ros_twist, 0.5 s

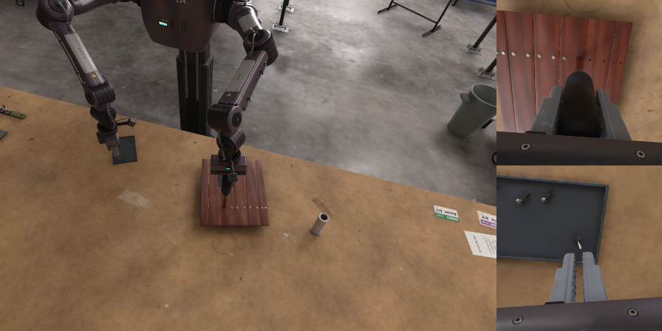R 506 -132 47, 1 0 -100, 77 63 1, 7. L 625 355 195, 0 1 -100, 27 -96 -1, 33. Base. Camera 1228 452 1038, -64 -4 -77, -21 97 12

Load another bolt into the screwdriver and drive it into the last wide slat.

right_twist: {linear: {x: 0.002, y: 0.001, z: -0.021}, angular: {x: 0.00, y: 0.00, z: 0.11}}
right_gripper: {position: 0.009}
left_twist: {linear: {x: -0.001, y: 0.001, z: 0.021}, angular: {x: 0.00, y: 0.00, z: 0.00}}
left_gripper: {position: 0.001}
cmd_vel: {linear: {x: 0.000, y: 0.000}, angular: {z: 0.000}}
